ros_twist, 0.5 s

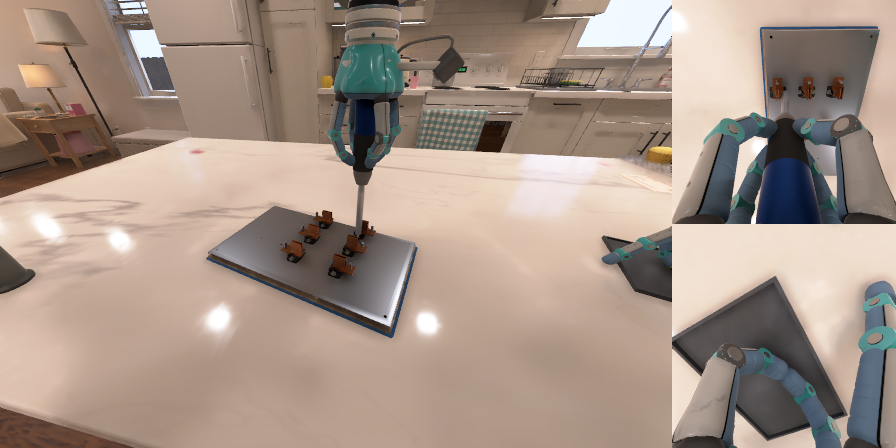R 459 -501 6, 0 0 -100, -99 17 0, 0, tips 0 -5 110, 85 0 117, 0 5 110, -85 0 117. L 492 -6 162, -1 -1 -100, -91 -40 1, 23, tips 0 20 121, 17 0 121, 0 -17 121, -20 0 122. Base. Camera 165 7 262, 83 7 -56, 8 -100 0

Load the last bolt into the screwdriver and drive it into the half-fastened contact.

right_twist: {linear: {x: -0.001, y: 0.000, z: 0.003}, angular: {x: 0.00, y: 0.00, z: 0.00}}
right_gripper: {position: 0.000}
right_thumb: {thumb_x: 0.000, thumb_y: 0.000, thumb_z: 0.000}
right_index: {index_x: -0.012, index_y: 0.000, index_z: 0.005}
right_middle: {middle_x: 0.000, middle_y: 0.000, middle_z: 0.000}
right_ring: {ring_x: 0.012, ring_y: 0.000, ring_z: 0.004}
left_twist: {linear: {x: 0.000, y: 0.000, z: 0.000}, angular: {x: 0.00, y: 0.00, z: 0.00}}
left_gripper: {position: 0.009}
left_thumb: {thumb_x: 0.000, thumb_y: 0.000, thumb_z: 0.000}
left_index: {index_x: 0.000, index_y: 0.000, index_z: 0.000}
left_middle: {middle_x: 0.000, middle_y: 0.002, middle_z: 0.000}
left_ring: {ring_x: 0.000, ring_y: 0.000, ring_z: 0.000}
cmd_vel: {linear: {x: 0.000, y: 0.000}, angular: {z: 0.000}}
